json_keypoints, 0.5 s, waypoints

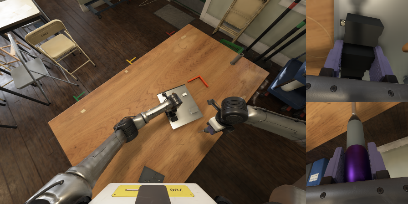R 275 -302 283, -27 -10 -96, 38 -93 -1, 36. L 450 -133 37, 0 0 -100, 38 -93 0, 44. Base. Head 0 69. Camera 216 0 797, 36 0 -93, 0 -100 0
{"right": {"points": [306.7, -290.6, 398.1, 264.2, -276.4, 283.4, 285.3, -328.3, 282.8]}, "left": {"points": [449.9, -133.0, 156.8, 462.5, -162.5, 36.8, 438.2, -103.2, 36.8]}, "base": [0.0, 0.0, 0.000], "head": [0.002, 1.200]}

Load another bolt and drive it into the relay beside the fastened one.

{"right": {"points": [307.0, -290.1, 399.1, 271.0, -292.5, 284.1, 279.1, -312.3, 284.0]}, "left": {"points": [449.0, -133.3, 149.0, 459.8, -158.3, 29.1, 439.3, -108.2, 29.0]}}
